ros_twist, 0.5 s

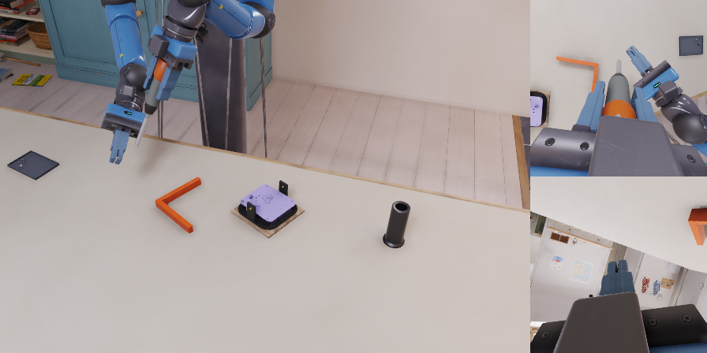R 523 3 125, 87 20 -44, -41 80 -45, 2. L 467 105 291, 31 -33 -89, -47 -87 16, 37. Base. Camera 1299 617 807, -74 -24 -62, -31 95 0

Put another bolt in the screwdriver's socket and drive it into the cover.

right_twist: {linear: {x: -0.011, y: 0.042, z: -0.006}, angular: {x: 0.00, y: -0.03, z: 0.14}}
right_gripper: {position: 0.003}
left_twist: {linear: {x: 0.000, y: 0.000, z: 0.000}, angular: {x: 0.00, y: 0.00, z: 0.00}}
left_gripper: {position: 0.027}
cmd_vel: {linear: {x: 0.000, y: 0.000}, angular: {z: 0.000}}
